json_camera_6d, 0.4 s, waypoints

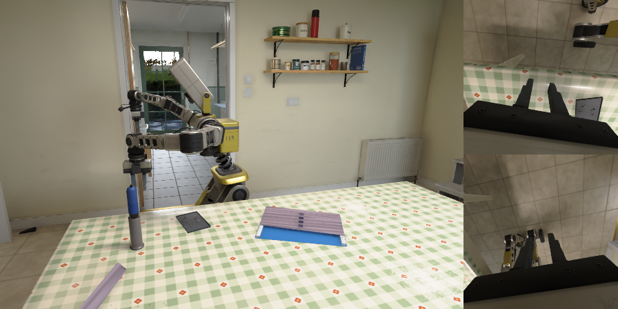R -559 -140 1680, 1 97 25, -30 -24 92, 30. L -399 143 1221, 0 97 25, 99 -4 12, 31. Base. Camera 554, 0 -97 -25
{"right": {"position": [-0.559, -0.140, 1.680], "rotation": [-0.953, 0.090, -0.289, -0.302, -0.238, 0.923], "gripper": 0.030}, "left": {"position": [-0.399, 0.143, 1.221], "rotation": [-0.127, -0.248, 0.960, 0.992, -0.036, 0.121], "gripper": 0.031}, "base": [0.000, 0.000, 0.000]}

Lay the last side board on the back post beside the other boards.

{"right": {"position": [-0.558, -0.140, 1.680], "rotation": [-0.956, 0.087, -0.279, -0.292, -0.238, 0.926], "gripper": 0.030}, "left": {"position": [-0.398, 0.142, 1.222], "rotation": [-0.113, -0.249, 0.962, 0.994, -0.031, 0.108], "gripper": 0.031}, "base": [0.067, 0.000, 0.000]}
